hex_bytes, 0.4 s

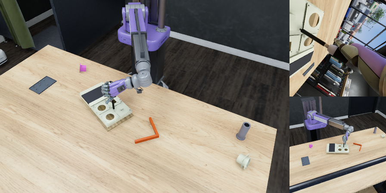R -208 833 889, -81 25 53, -52 10 -85, 0, tips 65 96 79, 21 44 85, 5 35 81, -11 33 77, -28 41 74. Base. Camera 1021, 1 71 71, 100 -1 0

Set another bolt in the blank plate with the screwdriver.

81E80A806800800800FFF800800800800800800800800800800800800800800800800800800
